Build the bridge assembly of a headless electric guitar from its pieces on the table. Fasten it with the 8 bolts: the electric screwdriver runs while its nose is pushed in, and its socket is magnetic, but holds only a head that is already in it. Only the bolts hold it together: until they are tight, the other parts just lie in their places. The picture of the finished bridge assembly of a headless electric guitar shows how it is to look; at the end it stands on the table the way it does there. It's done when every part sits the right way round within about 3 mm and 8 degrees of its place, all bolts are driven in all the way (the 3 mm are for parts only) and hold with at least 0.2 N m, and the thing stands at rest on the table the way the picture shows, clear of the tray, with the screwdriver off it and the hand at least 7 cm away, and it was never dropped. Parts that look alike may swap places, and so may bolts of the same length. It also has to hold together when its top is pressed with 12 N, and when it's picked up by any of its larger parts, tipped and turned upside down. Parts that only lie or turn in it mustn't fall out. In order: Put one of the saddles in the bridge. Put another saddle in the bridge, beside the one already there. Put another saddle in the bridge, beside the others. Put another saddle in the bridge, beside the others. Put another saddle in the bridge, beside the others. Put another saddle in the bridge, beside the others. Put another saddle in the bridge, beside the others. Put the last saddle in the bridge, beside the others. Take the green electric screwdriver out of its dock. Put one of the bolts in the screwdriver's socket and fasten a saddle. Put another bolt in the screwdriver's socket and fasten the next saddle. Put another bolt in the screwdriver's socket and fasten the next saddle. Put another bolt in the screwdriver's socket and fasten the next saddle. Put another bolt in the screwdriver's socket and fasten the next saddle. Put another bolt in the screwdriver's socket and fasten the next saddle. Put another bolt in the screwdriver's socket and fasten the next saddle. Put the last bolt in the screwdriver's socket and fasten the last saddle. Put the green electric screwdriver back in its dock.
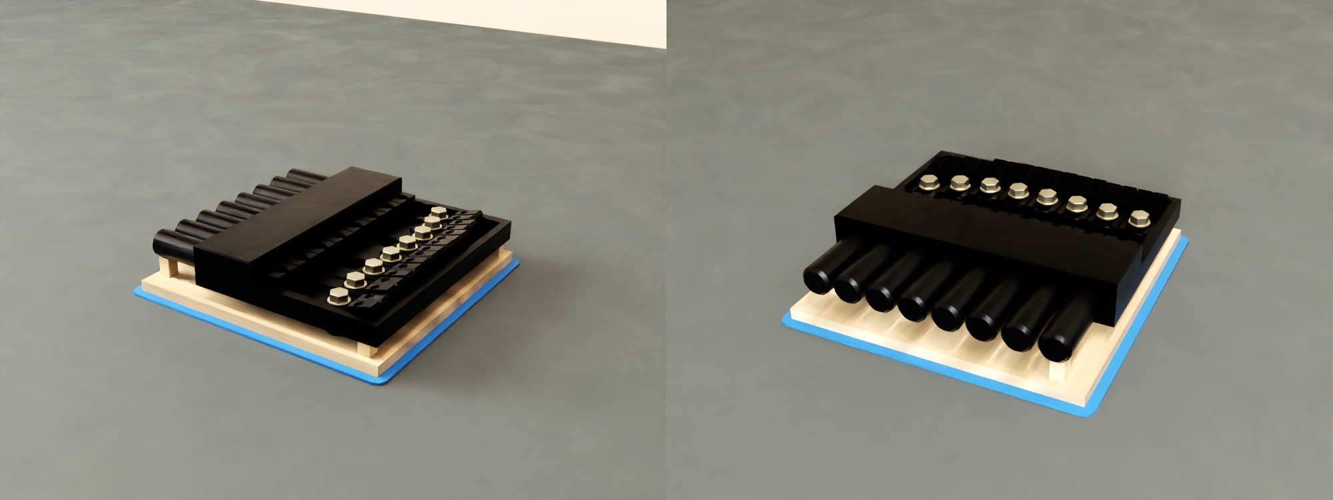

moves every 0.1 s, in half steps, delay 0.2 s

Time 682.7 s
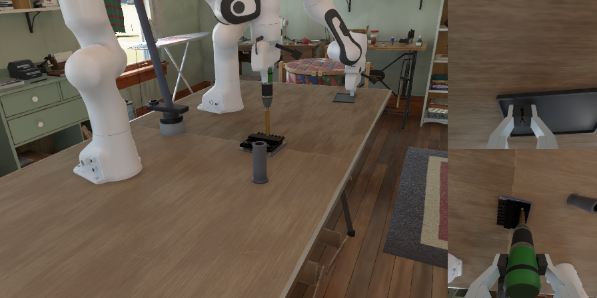C523 R532561528503600499464500407035e425457509 L652617682499600500453499412003e565488664

L460450438488482514500
L453462426484478519500
L451470422482474520500
L451476422483472522500
L450486421482474525500
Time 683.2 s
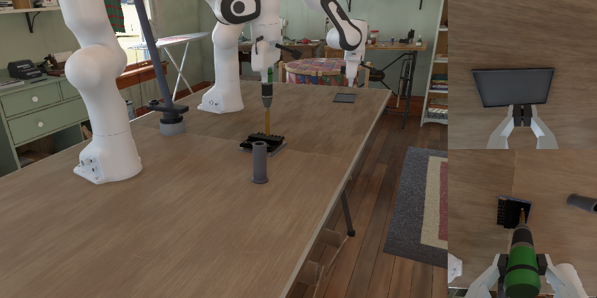C523 R532561528503600499464500407035e425457509 L643604667490599488468485406003e556478662

L447492420482474525500
L443494422483474526500
L443492422485474525500
L445494424486476527500
L447496424484476528500
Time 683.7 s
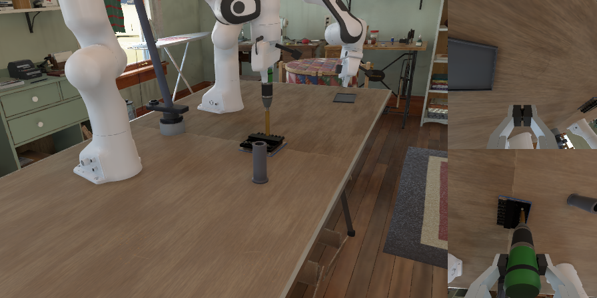C523 R532561528503600499464500407035e425457509 L628600647475592469498468405003e551474659

L448498426485476530500
L448498426488478531500
L448502422488480531500
R501492502 L447502420489478532500
R502474503 L445502421489480532500
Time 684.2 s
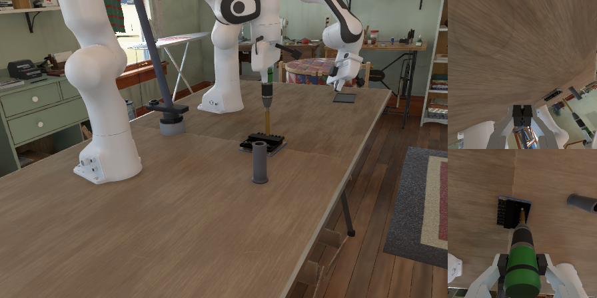C523 R532561528503600499464500407035e425457509 L614600627462579452528460412003e550473657

R508454509 L446500423489482532500
R524438521 L449502423490482534500
R538436536 L449502423493482535500
R550438552 L446502423493484535500
R558444561 L444500419493486535500
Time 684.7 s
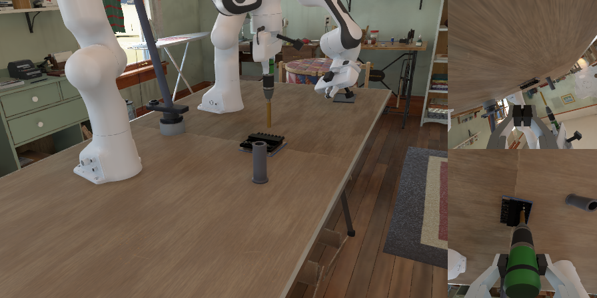C523 R535551531503600499464500407035e425457509 L600600606451561438554466423003e552475653

R566454563 L441502421494486536500
R569462564 L439500422492486537500
R567470565 L440500424492488537500
R566474567502500499500 L444500426494490536500
R568482571 L456498438495492531500
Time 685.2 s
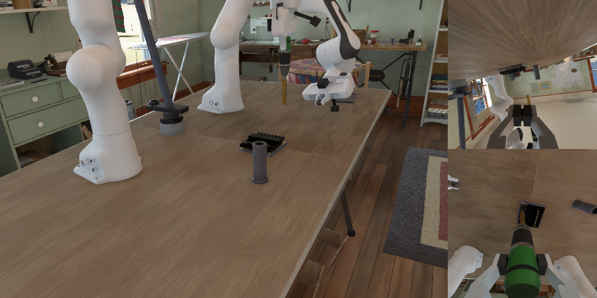C523 R552538547502600498464499407035e441462511 L585600584443539428573484433003e556479649

R570492570 L466496451497494525500
R567506565 L474496462497496518500
R561520554 L481496472497498511500
R544536539 L490498487
R528546523 L497500495
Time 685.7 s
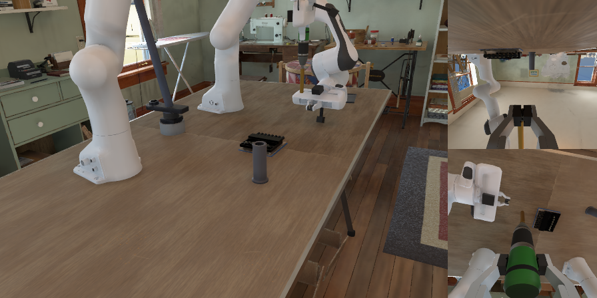C523 R570536565502600499464500407035e461474516 L574599570440523424578500438003e559483645

R512542512
R500532504
R498514501
hold
L501498502
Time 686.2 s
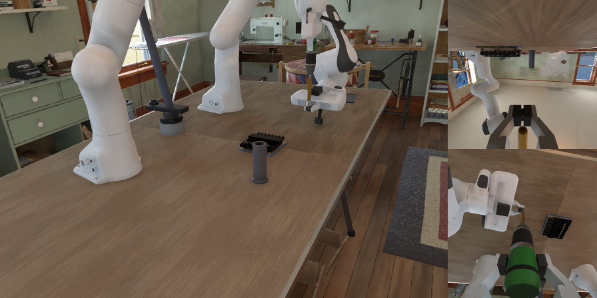C523 R574547570502600499464500407035e466478518 L574599569440522423579500438003e559483645

L501500502
hold
hold
hold
hold
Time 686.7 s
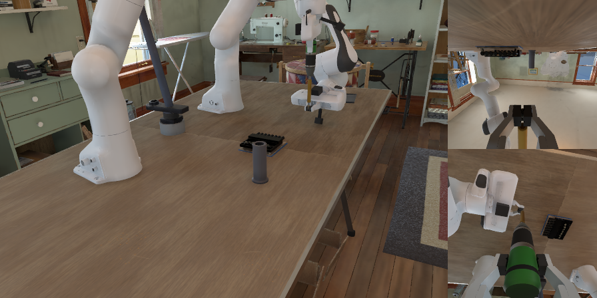C523 R574547570503600499464500407035e466478518 L574599569440522423579500438003e559483645

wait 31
R499502498
R499506498
R499508498 L500498500
R499506498
R499504498
R500502500
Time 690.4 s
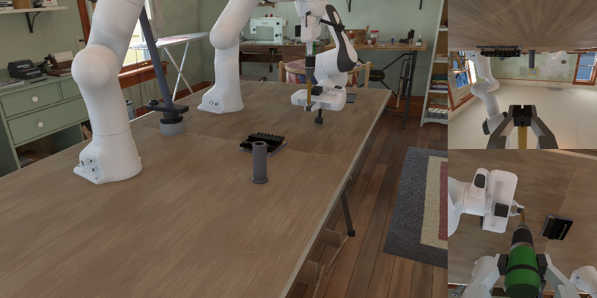C523 R574549569503600499464500407035e466478518 L574599569440522423579500438003e558483645

R500504500
R500506500500498500500
R500504500500488500500
R500502500500472500500
R500502500500464500500
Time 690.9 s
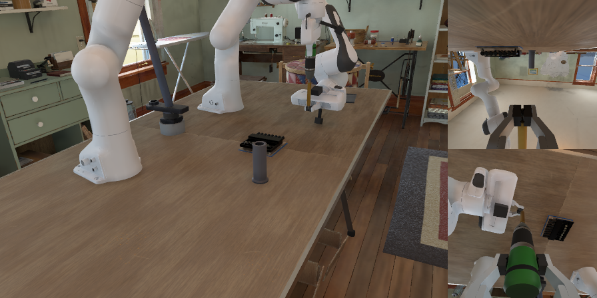C523 R574550569502600500467500405035e466478518 L574599569440522423579500438003e559483645

R500502500500464500500
R498502501500464500500
R498502501500464500500
R500502500500464500500
R500502500500464500500
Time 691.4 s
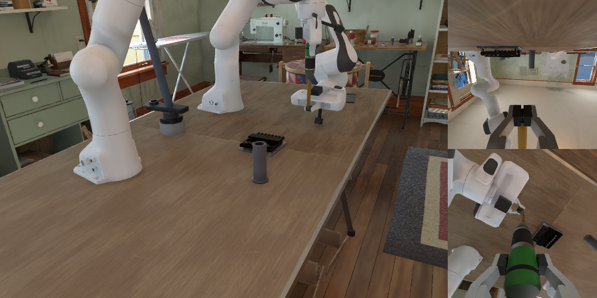C523 R574550569503600501501501400035e466478516 L574599569440522423579500438003e559483645

R500502500500464500500
R500502500500464500500
R498502501500464500500
R500502500500464500500
R500502500500464500500
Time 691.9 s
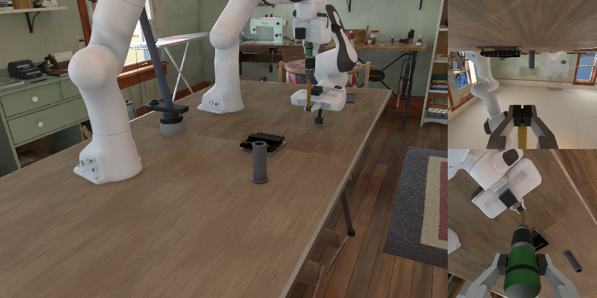C523 R574550569503600501535500406035e467478515 L574599569440523423579500438003e559483645

R500502500500464500500
R500500500500464500500
R500500500500464500500 L500500500
hold
R500500500500498500500
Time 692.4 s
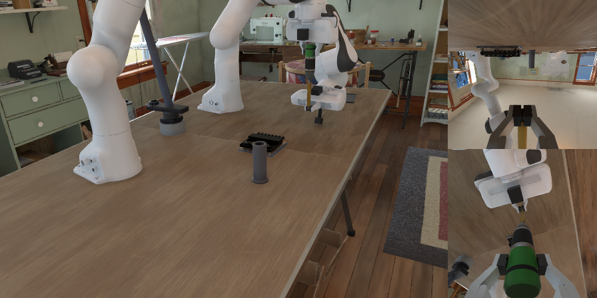C523 R574550569502600502565500424035e468479514 L574599569440522423579500438003e559483645

R500500500500508500500
R501500502498510501500
R500498500498504501500
R500500500500498500500
R499500498500496500500
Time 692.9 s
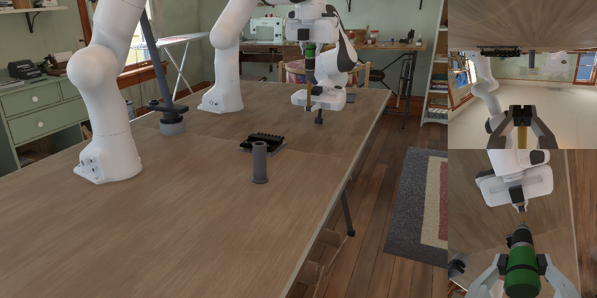C523 R574550570502600502563500423035e468479514 L574599569440522423579500438003e559483645

R500500500
hold
hold
R500500500500500500500
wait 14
L500500500500500500514
L500500500500500500508
hold
hold
hold
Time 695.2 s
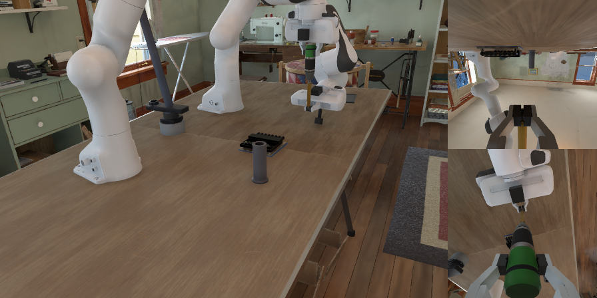C523 R574550569502600502565500424035e468479514 L574599569440522423579500438003e559483645

hold
hold
hold
L504500507
L515498521
R496496493 L532498541
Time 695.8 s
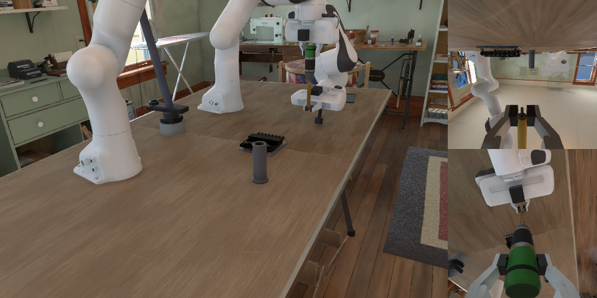C523 R574551569502600502565500424035e468479514 L574599569440522423579500438011e559483645

R482496478 L547502558
R467494461 L557506571501500502540
R449492447 L561504578500500500540
R437490435 L563500577500500500540
R431492429 L560498571498500501531
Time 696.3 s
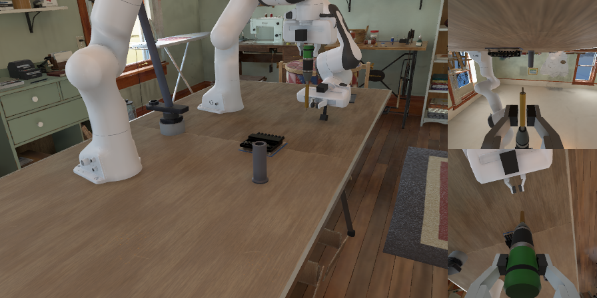C523 R569550564502600502565500424035e460472510 L585600583440523423579501438022e562485652

R430496428 L553498564
R431498425 L543498556500500500500
R432502422 L529500541
R434514421 L515500521
R439526427
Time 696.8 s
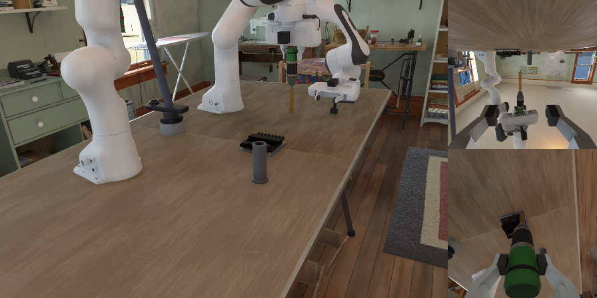C523 R551549544502600502565500424035e439461508 L598599601440522423579500438060e565488658

R448540438
R459548452
R474550472
R487544487
R495534496
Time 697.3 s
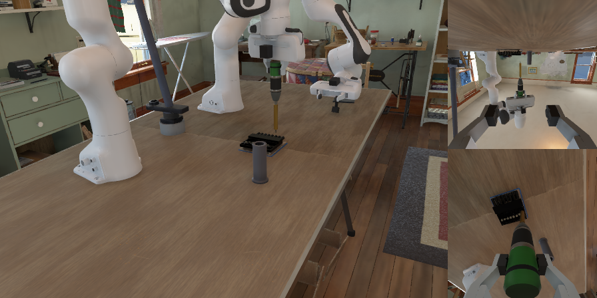C523 R537559528502600502565500424035e430458509 L599599602440522423579500438060e565489658

R497522499
R498508501
hold
hold
hold
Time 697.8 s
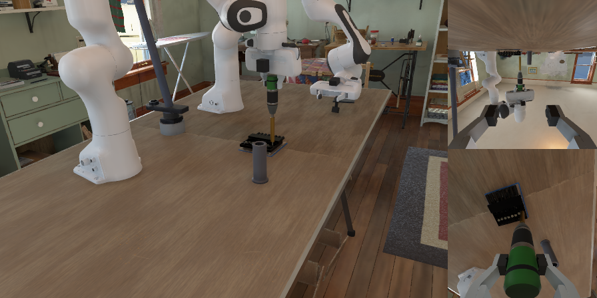C523 R536566527502600502565500424035e432459508 L599599602440522423579500438060e565489658

hold
hold
hold
hold
hold
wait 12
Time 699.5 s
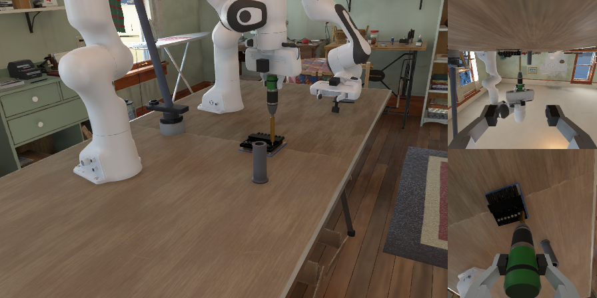C523 R536566527502600502565500424035e432459508 L599599602440522423579500438060e565489658

hold
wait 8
R500502500
R499506498
R498506497
R499502498
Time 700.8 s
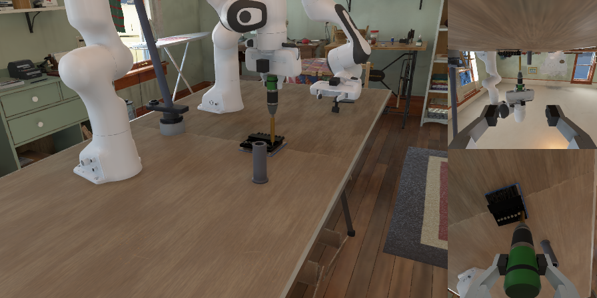C523 R536567527502600502565500424035e432459508 L599599602440522423579500438060e565489658

R500502500
R498504501
hold
R500502500
hold
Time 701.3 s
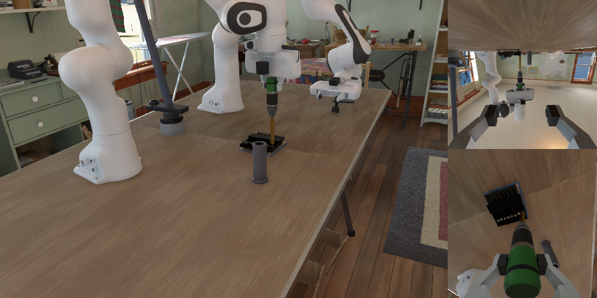C523 R535568527502600502565500424035e433459508 L599599602440522423579500438060e565489658

hold
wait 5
R500500500
hold
R500502500
R500502500
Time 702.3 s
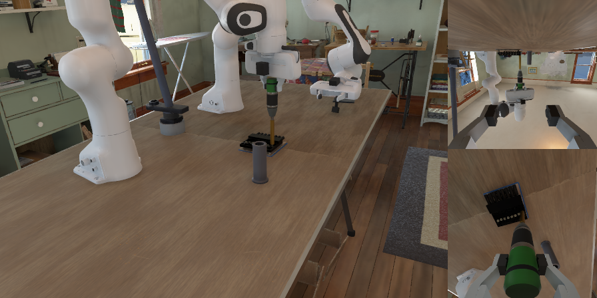C523 R536569527502600502565500424035e433459508 L599599602440522423579500438060e565489658

R500504500
R500502500
hold
R500500500
hold
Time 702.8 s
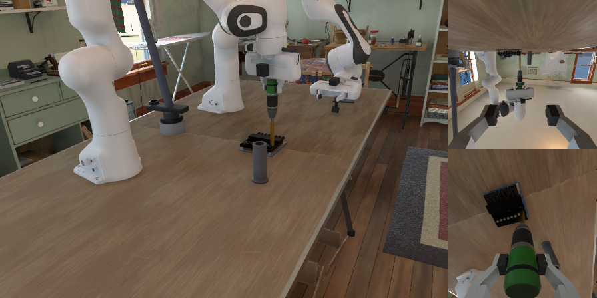C523 R536569527502600502565500424035e434459508 L599599602440522423579500438060e565489658

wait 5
R500504500
R500506500
R500508500
R500508500
R500508500
hold
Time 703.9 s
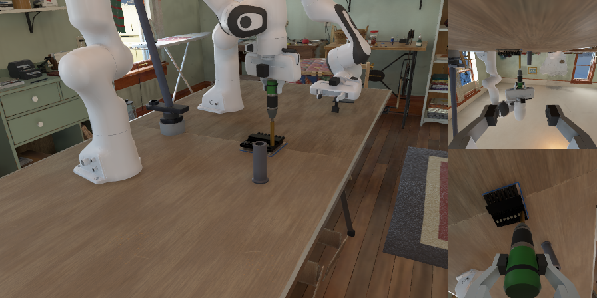C523 R536570527501600502565500424035e434459508 L599599602440522423579500438060e565489658

hold
hold
R500508500
hold
hold
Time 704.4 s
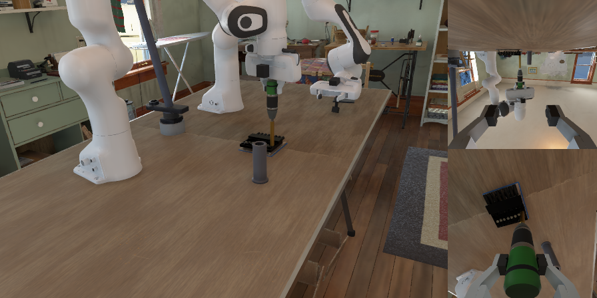C523 R536570527501600502565501424035e434459507 L599599602440522423579500438060e565489658

hold
hold
hold
hold
R498508501
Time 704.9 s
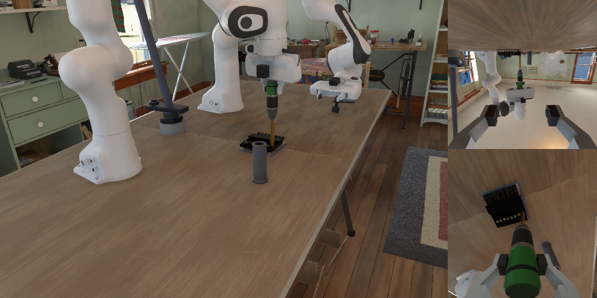C523 R536570527501600502565501424035e435459507 L599599602440522423579500438060e565489658

hold
hold
hold
R499506498
hold
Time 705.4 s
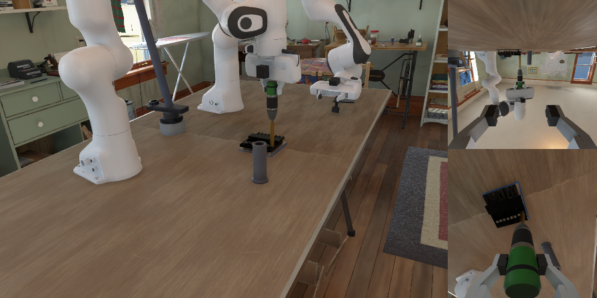C523 R536571527501600502565500424035e435459507 L599599602440522423579500438060e565489658

hold
R500508500
hold
hold
hold
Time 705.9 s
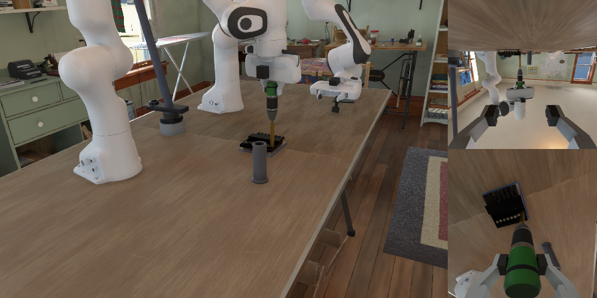C523 R536571527501600502565501424035e435459507 L599599602440522423579500438060e565489658

hold
hold
hold
hold
R500506500
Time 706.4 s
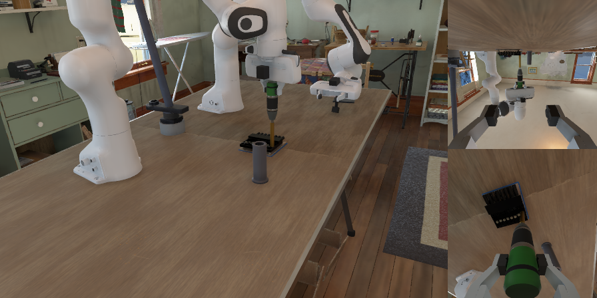C523 R536571527501600502565500424035e435459507 L599599602440522423579500438060e565489658

hold
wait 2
R500504500
R500500500
R498498501
R498498501
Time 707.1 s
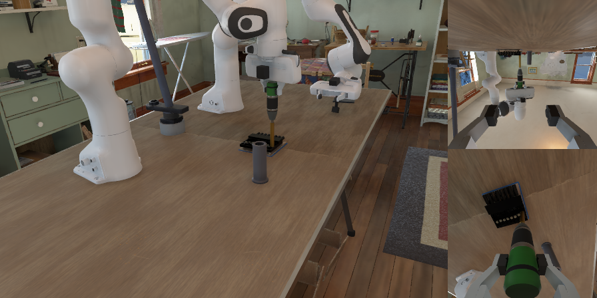C523 R536571527501600502565501424035e435459507 L599599602440522423579500438060e565489658

R500500500
hold
hold
hold
hold
